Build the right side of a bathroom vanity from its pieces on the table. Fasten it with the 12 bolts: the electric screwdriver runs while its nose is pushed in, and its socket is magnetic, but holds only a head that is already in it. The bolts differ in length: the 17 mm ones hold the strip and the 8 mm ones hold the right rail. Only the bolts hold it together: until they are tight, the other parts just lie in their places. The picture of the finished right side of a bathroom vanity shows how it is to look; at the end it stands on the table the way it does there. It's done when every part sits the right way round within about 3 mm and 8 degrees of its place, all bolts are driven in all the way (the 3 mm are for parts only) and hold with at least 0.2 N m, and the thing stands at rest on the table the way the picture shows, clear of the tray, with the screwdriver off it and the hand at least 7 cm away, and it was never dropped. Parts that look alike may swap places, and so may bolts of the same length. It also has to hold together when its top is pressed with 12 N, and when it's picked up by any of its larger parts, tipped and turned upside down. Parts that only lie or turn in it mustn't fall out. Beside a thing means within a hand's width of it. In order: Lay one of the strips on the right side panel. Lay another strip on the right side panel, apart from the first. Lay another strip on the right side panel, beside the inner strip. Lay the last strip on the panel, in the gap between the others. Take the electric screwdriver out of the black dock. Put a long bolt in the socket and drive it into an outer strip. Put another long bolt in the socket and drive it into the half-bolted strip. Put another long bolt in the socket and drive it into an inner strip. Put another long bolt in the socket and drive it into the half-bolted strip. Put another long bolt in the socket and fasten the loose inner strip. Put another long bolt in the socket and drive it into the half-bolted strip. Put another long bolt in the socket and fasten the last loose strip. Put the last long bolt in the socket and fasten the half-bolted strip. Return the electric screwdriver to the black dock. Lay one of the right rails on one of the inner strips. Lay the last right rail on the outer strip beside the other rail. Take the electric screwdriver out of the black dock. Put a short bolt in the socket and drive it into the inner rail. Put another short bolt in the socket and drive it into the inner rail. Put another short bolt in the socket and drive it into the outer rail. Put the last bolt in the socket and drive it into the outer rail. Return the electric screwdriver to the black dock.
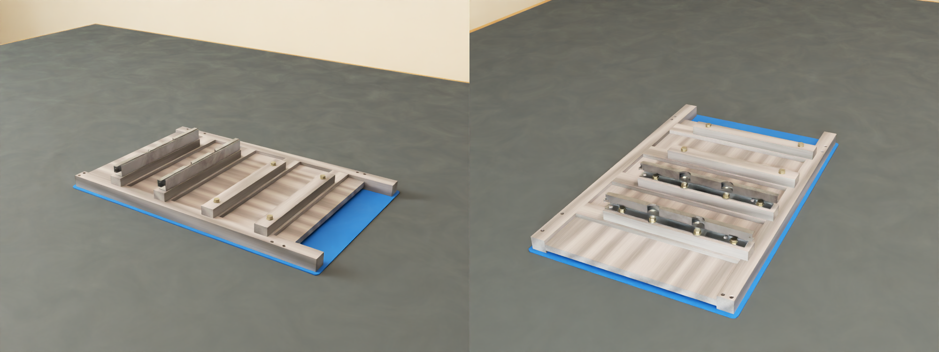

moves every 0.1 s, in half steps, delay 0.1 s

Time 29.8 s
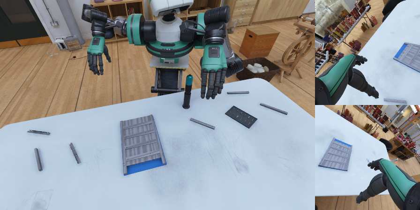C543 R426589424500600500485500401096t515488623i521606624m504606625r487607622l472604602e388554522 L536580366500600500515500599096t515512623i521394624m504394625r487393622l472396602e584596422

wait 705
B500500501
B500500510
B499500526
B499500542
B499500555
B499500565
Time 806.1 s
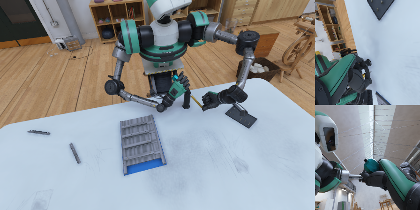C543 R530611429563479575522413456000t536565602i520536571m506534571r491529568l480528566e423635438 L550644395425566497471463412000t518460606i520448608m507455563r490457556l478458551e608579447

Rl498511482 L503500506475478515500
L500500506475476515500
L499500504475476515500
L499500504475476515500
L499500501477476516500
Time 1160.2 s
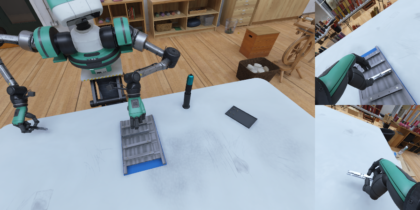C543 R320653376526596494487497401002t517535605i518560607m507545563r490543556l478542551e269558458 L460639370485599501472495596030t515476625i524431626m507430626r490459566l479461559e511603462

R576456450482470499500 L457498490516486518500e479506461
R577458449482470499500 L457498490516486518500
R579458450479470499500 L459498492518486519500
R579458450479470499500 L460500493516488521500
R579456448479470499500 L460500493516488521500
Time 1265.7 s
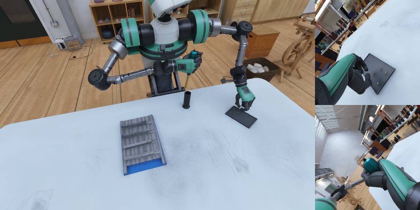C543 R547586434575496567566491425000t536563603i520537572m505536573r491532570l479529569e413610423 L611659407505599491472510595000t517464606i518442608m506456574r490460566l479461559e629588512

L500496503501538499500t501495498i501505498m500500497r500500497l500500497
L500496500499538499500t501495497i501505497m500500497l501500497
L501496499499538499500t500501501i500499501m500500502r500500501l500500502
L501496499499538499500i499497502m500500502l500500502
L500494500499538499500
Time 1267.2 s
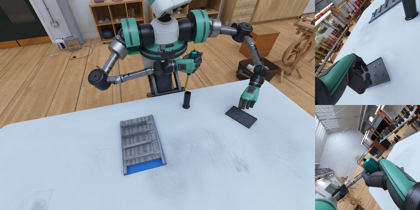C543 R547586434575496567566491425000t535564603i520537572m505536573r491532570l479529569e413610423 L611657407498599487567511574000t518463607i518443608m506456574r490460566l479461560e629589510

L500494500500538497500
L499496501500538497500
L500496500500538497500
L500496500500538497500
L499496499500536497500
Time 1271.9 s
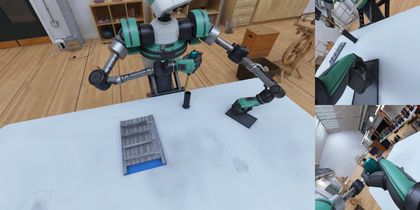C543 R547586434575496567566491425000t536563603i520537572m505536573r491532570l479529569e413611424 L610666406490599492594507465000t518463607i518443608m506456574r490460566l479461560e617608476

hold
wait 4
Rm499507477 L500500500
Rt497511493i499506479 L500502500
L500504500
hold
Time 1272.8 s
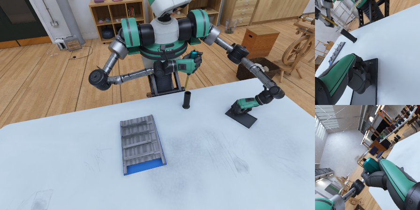C543 R547586434575496567566491425000t536564603i520537572m505536573r491532570l479529569e413611424 L610668406490599492594507466000t518463607i518443608m506456574r490460566l479461560e617609476

L499504501
Rl499509476 Lt500499500i500501500
Ri500506479 L500504500t500495500i501505500
hold
L500504500i501505500
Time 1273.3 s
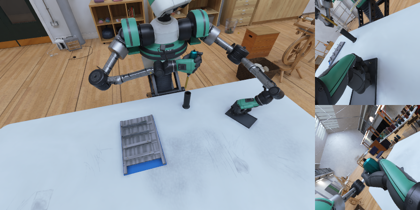C543 R547586434575496567566491425000t535564603i519537572m505536573r491532570l479529569e413611424 L610668406490599492594507466000t518463606i518443608m506456574r490460566l479461560e617609475

Lt500502500i499500500
Lt500500499i500502499m500500498r500500499l500500499
Ri501506479 L501504501m500500497r500500497l500500498
Rt499511493 Lt500498499m500500497l501500497
Lm500500497r500500497
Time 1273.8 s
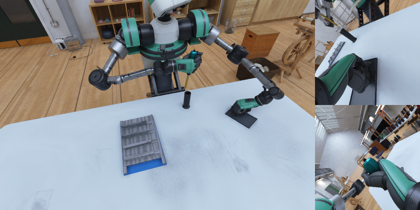C543 R547586434575496567566491425000t535564603i520537572m505536573r491532570l479529568e413611424 L610668406490599492594507465000t518460606i519447607m507456574r490460566l479461559e616609475

Lm500500497r500499498l500499498
Lm500500497r500499498
Rm500507477 Ll500499499
Lt500499500e484526499
Ll500500499
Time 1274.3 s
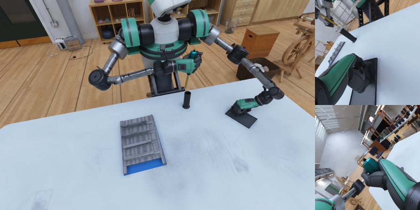C543 R547586434575496567566491425000t536563603i520537572m505536573r491532570l479529568e413611424 L610668406490599492594507465000t518460606i519447607m507456569r491459561l479460556e616609475

Lr499500499
hold
hold
hold
hold
hold
hold
Ri500506480
hold
hold
Rt498511492
hold
hold
hold
hold
Rt498510494
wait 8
Rl500509476
hold
hold
hold
hold
Rl499509476
hold
hold
hold
hold
hold
Rt497510494
hold
hold
hold
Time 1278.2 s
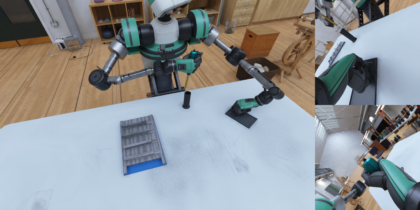C543 R547586434575496567566491425000t535564603i520537572m505536573r491532570l479529568e413611424 L610668406490599492594507466000t518460606i519447607m507456568r490459561l478460555e615612475

hold
R500498497 L500500503
R501496493499502501500t498510494 L499490501i500501500
R505494488497504500500 L497476500r500500501
R506488484497506500500 L499456499m500500501l501500501
R508486480497508500500 L496448499497498500500
R509482473499510499500 L486446492487496499500r500500501
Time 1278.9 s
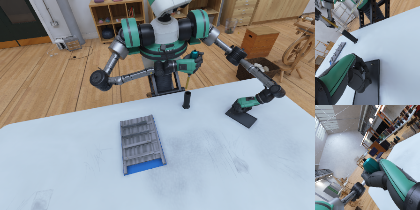C543 R548585431576496565564490424000t535563603i520537572m505536573r491532570l479529568e414613424 L610664406490599492594507466000t518460606i519447608m507456568r490459561l478460555e616611476

R510482468499512499500 L474454490477492498500m500500501
R512480467499512499500 L466462487470488497500
R512478467499512499500t499510493 L460470487467488497500
R510478466497512497500 L457474485465488497500
R509478464497514497500 L457476485463488496500
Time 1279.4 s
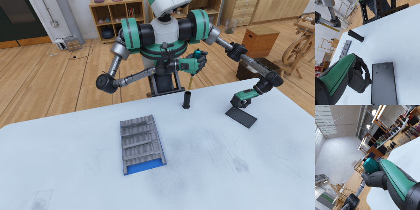C543 R551581423582495557556488418000t535563603i520537572m505536573r491531570l479529568e420619425 L603653402494596472596498472000t518460606i519447608m507456570r490459562l479460556e620610486

R509478464499514499500 L457476485465488497500
R510478463499514499500r498510476 L457476485465488497500e510492551
R511478464497512497500 L458476483463488499500
R511478464500512497500t498510494 L458476483462488497500
R510476466499512499500 L458476483463486496500
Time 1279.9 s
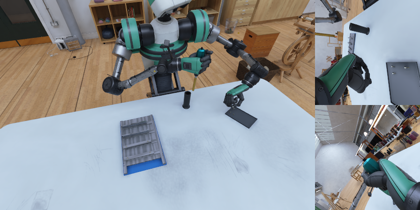C543 R554575413588493548546485413000t536564603i520537572m505536573r491531570l479529568e428624426 L592646396502582443598488485000t518460606i519447608m507456570r490459562l479460556e622609499

R510478463499514499500 L457478485463486496500
R511476464497514497500m499507478r499510476 L457478487465488497500
R513478466499514499500 L456478486465488497500
R512476467499512499500 L456476483463488496500
R511478464499514499500 L453478483463488496500
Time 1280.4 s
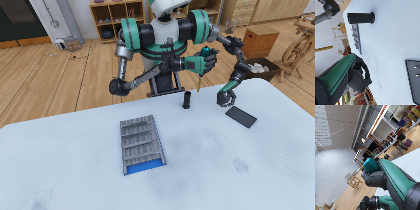C543 R557570403592491538536483408000t536564603i520537572m505536572r491531570l479529568e437627426 L582639391513560421598482502000t518460606i519447608m507456570r490459562l479460556e622610508

R511476464497514497500 L453478483463488496500
R511478464497512497500 L454478482465488497500
R513476466499512499500 L456478483465488497500
R513478466499514499500 L456478483463488496500
R511478464499514499500 L454478482463488496500
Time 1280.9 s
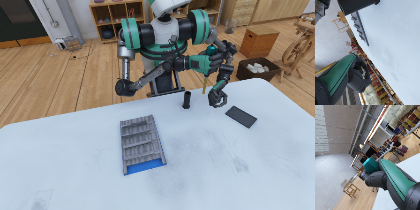C543 R560565394595489529527481405000t536564603i520537572m505536572r491531570l479529568e446628425 L571633386522534409597482517000t518460606i519447608m507456570r490459562l479460556e614621510

R509480467500512497500m500507478e530498497 L453478481463488496500
R509490473499510499500 L454476479463488496500
R508502480499508499500 L457478479464486494500
R505514488500506500500 L458478480464486494500
R504522496 L463478484469490495500
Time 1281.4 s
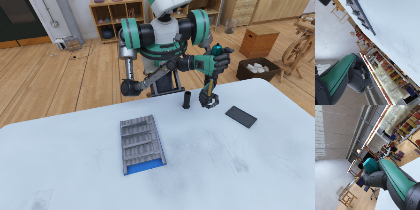C543 R563561385597486519516480403000t536564603i520537572m505536572r491531570l479529568e453628425 L559625380535500406593488534000t518460606i519447608m507456570r490459562l479460556e591640511

R503524500 L474470490480494498500
R503522500 L487470493
R503518500 L496480499
R501510501 L499494501499500499500
R500504503
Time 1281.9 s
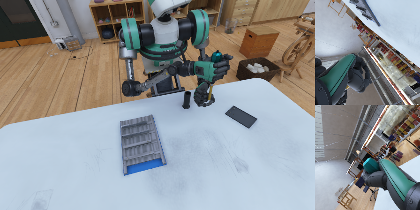C543 R564567384598486517514480403000t536564603i520537572m505536572r491531570l479529568e453631428 L554618378539485409591492541000t518460606i519447608m507456570r490459562l479460556e578646509

hold
hold
L500498500
Rr499511476
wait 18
L499498504
Rt497510494 L496498507
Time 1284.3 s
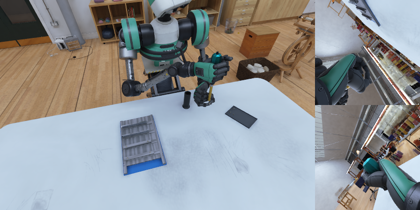C543 R564568384597486517514480403000t536564603i520537572m505536572r491531570l479529568e452631429 L554618378539484409591492541000t518460606i519447608m507456570r490459562l479460556e578646509

hold
hold
hold
hold
Rt498510493
hold
Ri501506480
hold
hold
hold
hold
hold
Rt499510494
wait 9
Li501502499
Lt500497498i501505497m500500499r500500499
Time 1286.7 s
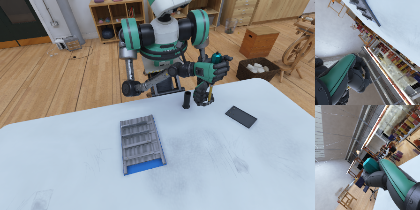C543 R564568384597486517514480403000t536564603i520537572m505536572r491531570l479529568e452631429 L553618379539484409591492541000t518460606i519447608m507456570r490459562l479460556e578646509

Rt498510494i500506480 Lt500495498i501506497m500500497r500500497l500499498
hold
Lm500500497l500499498
Li501506496m500500497r500499497l500499498
Lm500500497
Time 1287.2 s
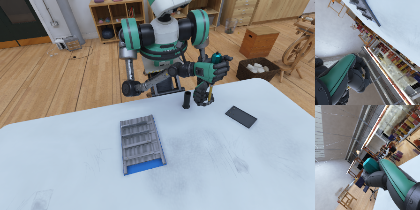C543 R564568384597486517514480403000t536564603i520537572m505536572r491531570l479529568e452631429 L553618379539484409591492541000t517460606i519447608m507456567r490459560l478459554e578646509

L499496501497500506500m500499498l500499498
L499494504498502511500m500499498r500499498
L499494504496502513500l500500499
L499494504495502514500r500499499
L497496506495502514500
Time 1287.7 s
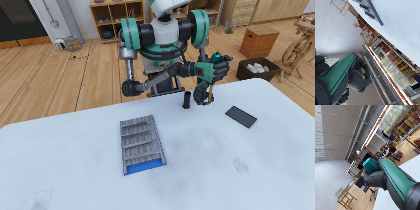C543 R564568384597486517514480403000t536564603i520537572m505536572r491531570l479529568e452631429 L553618379539485409591497540000t517459606i519447608m507455563r490458556l478458551e577646510

L497494506495502514500
Rt497511493 L497494503
L499494501
L499494499
hold
